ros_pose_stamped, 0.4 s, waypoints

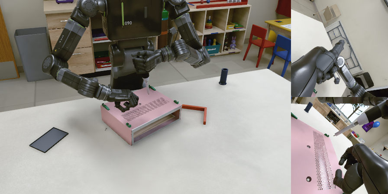R 383 -123 139, 13 41 -90, 8 90 42, 3, tips 17 33 107, 18 61 108, 6 43 74, -10 40 66, -22 39 59. L 346 -119 373, -56 -83 -1, -81 54 24, 0, tips 65 -95 80, 22 -37 73, 5 -30 64, -11 -30 65, -29 -45 76. Base. Camera 1318 -379 792, -81 28 -52, 32 95 0
right_pose: {position: {x: 0.3835, y: -0.1226, z: 0.1385}, orientation: {x: 0.054, y: 0.974, z: 0.214, w: 0.053}}
right_gripper: {position: 0.0035}
right_thumb: {thumb_x: 0.0173, thumb_y: 0.0335, thumb_z: 0.1066}
right_index: {index_x: 0.0182, index_y: 0.0606, index_z: 0.1082}
right_middle: {middle_x: 0.0064, middle_y: 0.0433, middle_z: 0.0743}
right_ring: {ring_x: -0.0100, ring_y: 0.0400, ring_z: 0.0662}
right_little: {little_x: -0.0216, little_y: 0.0389, little_z: 0.0595}
left_pose: {position: {x: 0.3460, y: -0.1192, z: 0.3734}, orientation: {x: 0.406, y: -0.582, z: 0.255, w: 0.657}}
left_gripper: {position: 0.0000}
left_thumb: {thumb_x: 0.0645, thumb_y: -0.0954, thumb_z: 0.0797}
left_index: {index_x: 0.0218, index_y: -0.0372, index_z: 0.0727}
left_middle: {middle_x: 0.0049, middle_y: -0.0305, middle_z: 0.0639}
left_ring: {ring_x: -0.0113, ring_y: -0.0303, ring_z: 0.0649}
left_little: {little_x: -0.0286, little_y: -0.0449, little_z: 0.0763}
base: {forward: 0.0000, left: 0.0000, turn_left: 0.000}

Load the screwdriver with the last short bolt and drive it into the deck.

right_pose: {position: {x: 0.3828, y: -0.1225, z: 0.1388}, orientation: {x: 0.055, y: 0.974, z: 0.214, w: 0.053}}
right_gripper: {position: 0.0034}
right_thumb: {thumb_x: 0.0174, thumb_y: 0.0340, thumb_z: 0.1067}
right_middle: {middle_x: 0.0064, middle_y: 0.0436, middle_z: 0.0743}
right_ring: {ring_x: -0.0100, ring_y: 0.0400, ring_z: 0.0663}
right_little: {little_x: -0.0215, little_y: 0.0389, little_z: 0.0595}
left_pose: {position: {x: 0.2248, y: -0.1168, z: 0.3463}, orientation: {x: 0.269, y: -0.639, z: 0.276, w: 0.665}}
left_thumb: {thumb_x: 0.0641, thumb_y: -0.0957, thumb_z: 0.0796}
left_index: {index_x: 0.0218, index_y: -0.0388, index_z: 0.0693}
left_middle: {middle_x: 0.0049, middle_y: -0.0337, middle_z: 0.0595}
left_ring: {ring_x: -0.0115, ring_y: -0.0317, ring_z: 0.0621}
left_little: {little_x: -0.0286, little_y: -0.0447, little_z: 0.0746}
